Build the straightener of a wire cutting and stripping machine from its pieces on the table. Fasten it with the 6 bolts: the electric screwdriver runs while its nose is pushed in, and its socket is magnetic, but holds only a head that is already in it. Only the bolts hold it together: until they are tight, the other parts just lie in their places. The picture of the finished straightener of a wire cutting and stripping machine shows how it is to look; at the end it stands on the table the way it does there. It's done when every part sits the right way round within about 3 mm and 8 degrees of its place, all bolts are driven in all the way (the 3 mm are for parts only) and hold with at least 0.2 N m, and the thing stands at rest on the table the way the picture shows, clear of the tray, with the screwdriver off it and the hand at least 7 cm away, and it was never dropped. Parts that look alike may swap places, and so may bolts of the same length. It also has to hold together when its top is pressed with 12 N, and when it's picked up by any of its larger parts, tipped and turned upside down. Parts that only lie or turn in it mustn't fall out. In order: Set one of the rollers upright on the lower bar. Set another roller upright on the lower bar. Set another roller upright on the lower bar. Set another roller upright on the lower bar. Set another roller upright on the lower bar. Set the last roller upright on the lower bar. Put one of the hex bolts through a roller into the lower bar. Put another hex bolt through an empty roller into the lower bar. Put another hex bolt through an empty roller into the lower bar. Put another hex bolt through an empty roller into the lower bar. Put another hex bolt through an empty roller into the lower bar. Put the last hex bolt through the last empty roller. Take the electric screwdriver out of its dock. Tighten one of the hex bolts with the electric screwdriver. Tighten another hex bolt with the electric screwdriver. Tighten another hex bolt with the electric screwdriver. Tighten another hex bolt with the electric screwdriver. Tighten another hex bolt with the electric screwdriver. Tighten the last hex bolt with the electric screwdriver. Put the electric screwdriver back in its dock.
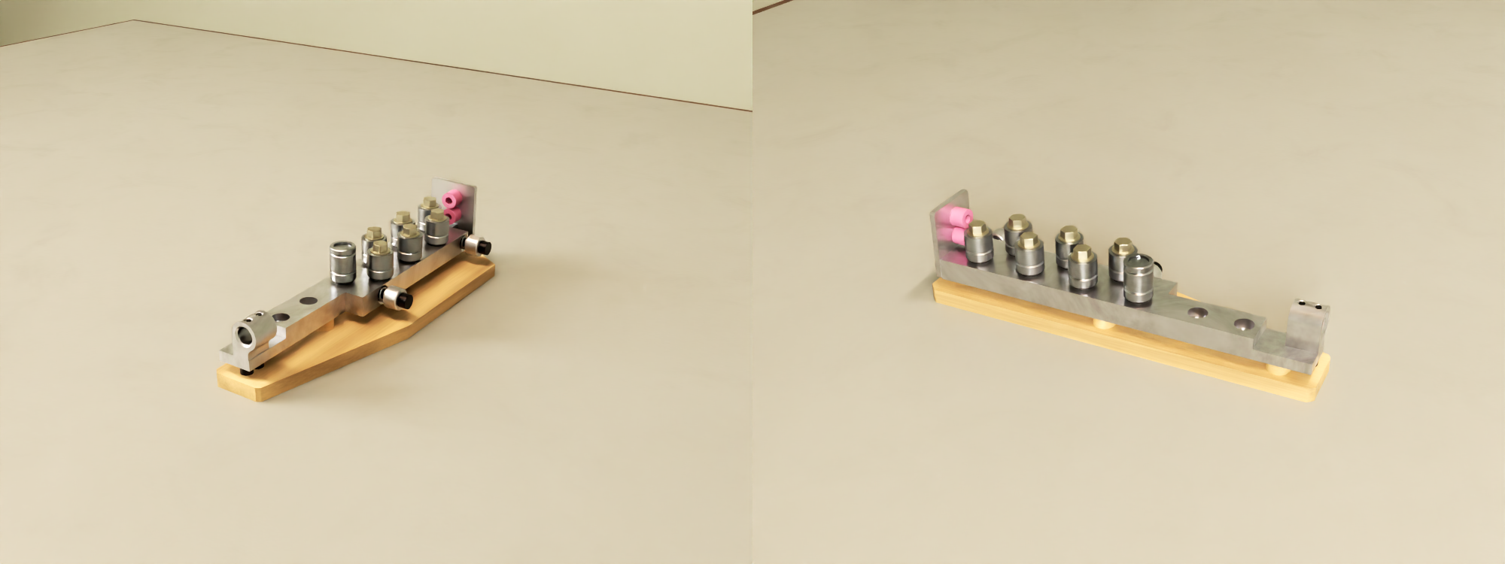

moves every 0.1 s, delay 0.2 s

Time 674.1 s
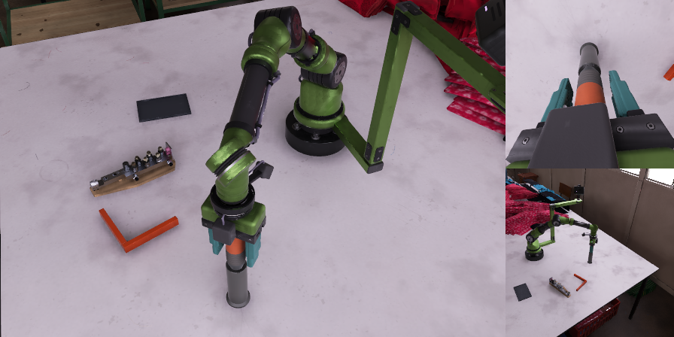C545 R489678378500600500409500542056e511608452

R500499500500500500460
R500499500500500500460
R500500500500500500460
hold
R500500500500500500460
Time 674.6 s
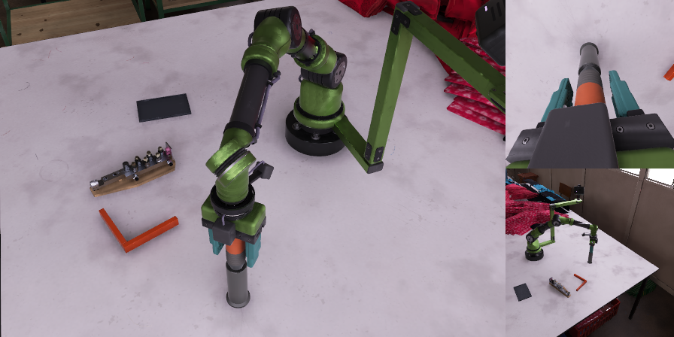C545 R489678378500600500409500542056e511608452

R500500500500500500461
hold
hold
hold
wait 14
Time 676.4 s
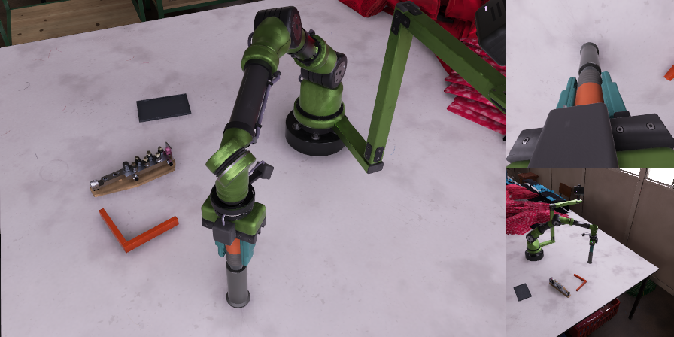C545 R490678378500600500409500542035e510608452

R500499500
R500496500
R499491500
R500481500
R500473500
R500466500
R500463500
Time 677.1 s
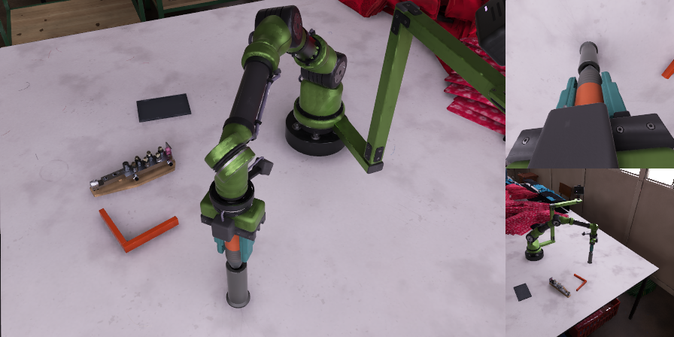C545 R489674378500600500409500542035e511607452

R501461499
R499462500
R496466503
R493472507500501500500
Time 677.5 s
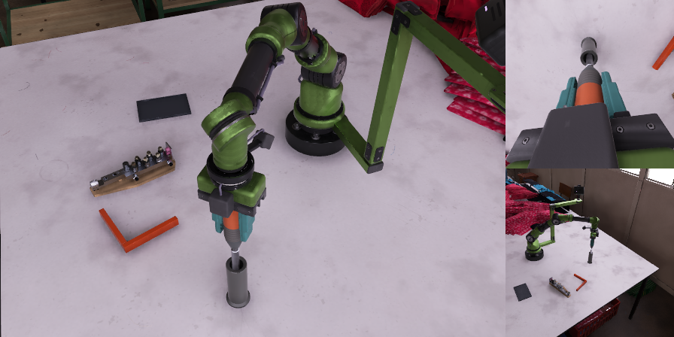C545 R489658378500600500409500542035e513606452

R487479515500503500500
R480485523500504500500
R474491530500505500500
R470495534501506500500
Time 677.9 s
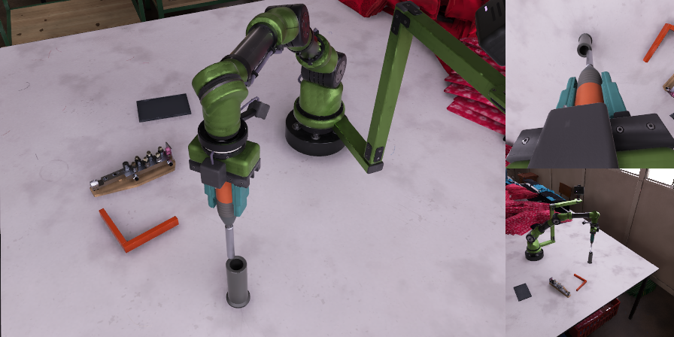C545 R486646382500600500410500544035e514605452

R469498536501506500500
R470499537501506500500
R472501538501507500500
R472502538500507500500
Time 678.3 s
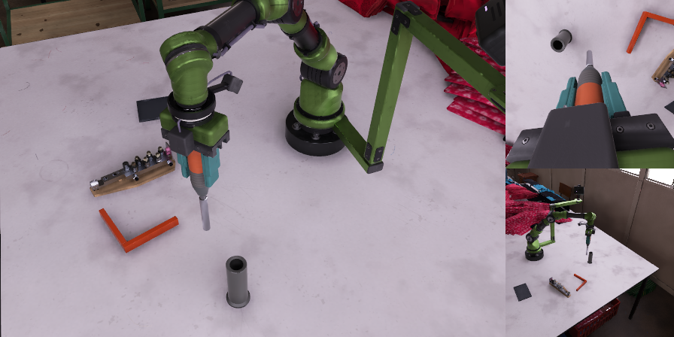C545 R474644396500600501414500551035e511599463

R472502539500507500500
R472502539501507500500
R472503538501507500500
R471504538501507500500
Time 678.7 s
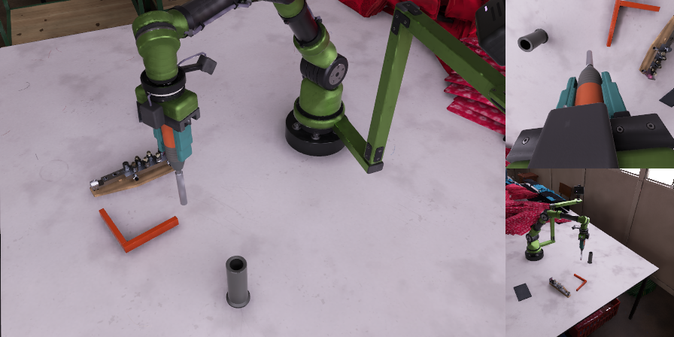C545 R462645413500600501420500560035e510594473

R471504538501508500500
R472505537500508500500
R472506536500507500500
R471508535501507500500
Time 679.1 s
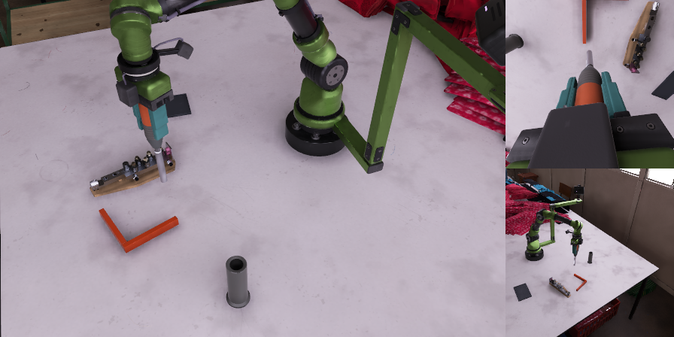C545 R450647430501600502427499569035e508593480

R470510535501507500500
R471512534500507500500
R474512532500506501500
R478512530501505501500
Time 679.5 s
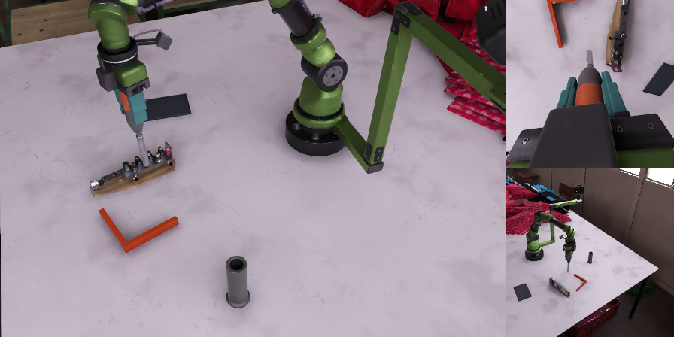C545 R437651446501600502435499576035e504594484

R484511524500504500500
R489511516500503500500
R494514509
R497514504
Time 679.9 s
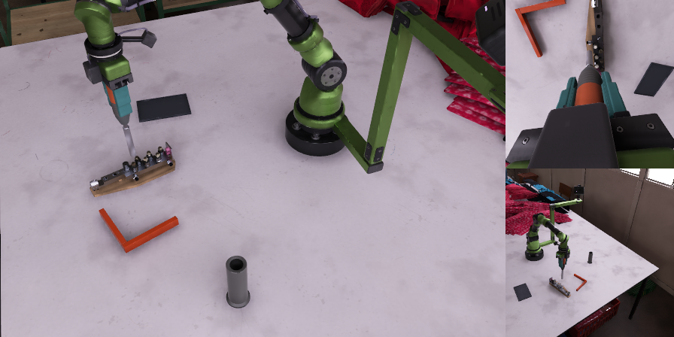C545 R428656459501600502441499581035e499596487

R500511501
R500506500
R500502500
hold
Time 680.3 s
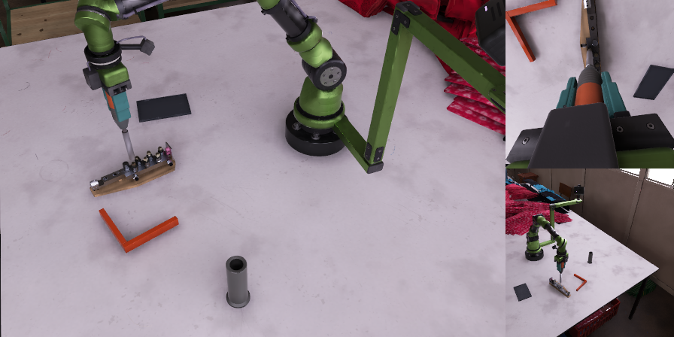C545 R426662461501600502442499582035e498597488

hold
R500499500
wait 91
R500500501499500500500
R501501503498500501500
R501502505498500501500
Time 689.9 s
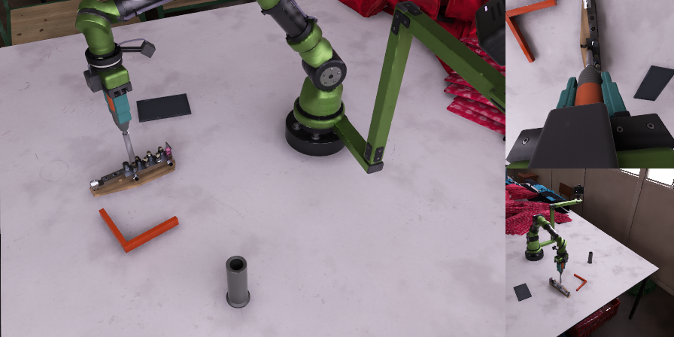C545 R426663461501600502442498582035e498597488

R500502503
R500503501
R500503500
R500503500
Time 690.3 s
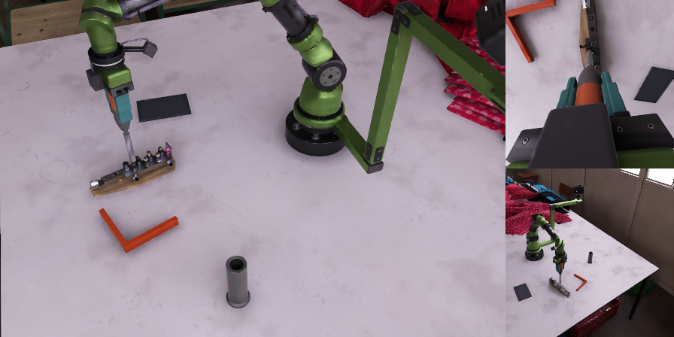C545 R426664463500600500442500582035e499596489

R500502500
R500502500
R500502500
R500503500
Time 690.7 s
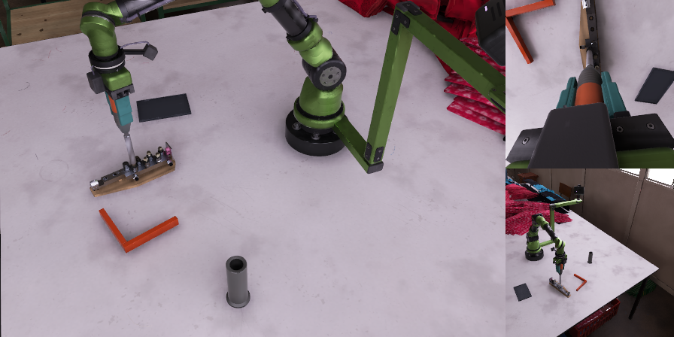C545 R426666463500600500442500582035e499596489

R500504501
hold
R500504500
R500504500
